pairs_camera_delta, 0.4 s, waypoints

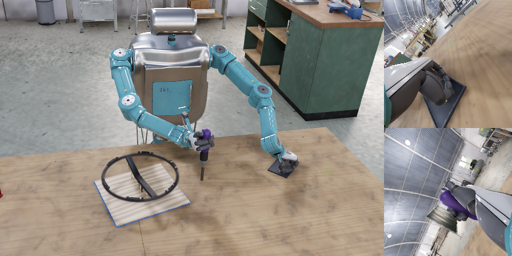R 97 35 1366, 90 -18 -39, -28 47 -84, 0, tips 67 95 78, 21 30 77, 5 28 63. L 437 204 1811, 3 83 56, -87 29 -39, 0, tips 18 -42 105, 19 -55 107, 6 -45 63. Base. Camera 1093, 5 -85 -52

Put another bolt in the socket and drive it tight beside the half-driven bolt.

R: position x=+1 y=+0 z=-1 rotation rx=+0.1 ry=-0.2 rz=+0.3 thumb thumb_x=-2 thumb_y=+0 thumb_z=+2 index index_x=+1 index_y=+1 index_z=-11 middle middle_x=+1 middle_y=+5 middle_z=-6 | L: position x=+0 y=+2 z=+1 rotation rx=+0.0 ry=+0.1 rz=+0.3 thumb thumb_x=+0 thumb_y=-2 thumb_z=-1 index index_x=+0 index_y=+2 index_z=-1 middle middle_x=+0 middle_y=+1 middle_z=+1
